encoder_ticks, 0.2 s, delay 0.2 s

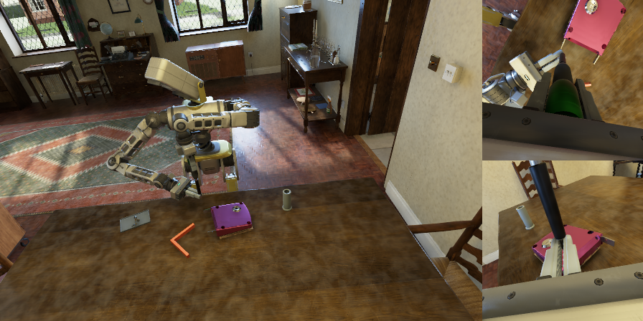R joints 29 54 -64 121 -125 6 -6, 402 -32 159, 47 86 -20, 88 -48 -1, 5. L joints 105 8 -83 86 -75 101 10, 405 -25 333, -1 2 -100, 94 34 0, 35. Torso joints 413. Base. Camera 1372 162 987, -82 2 -57, 10 99 -11
2379,2660,1320,3419,620,2115,1981,5,3247,2145,1102,3026,1194,3197,2159,35,413,0,0,2048

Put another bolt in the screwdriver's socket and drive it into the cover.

2383,2659,1305,3410,622,2096,1973,16,3244,2146,1101,3029,1194,3194,2160,0,413,0,0,2048
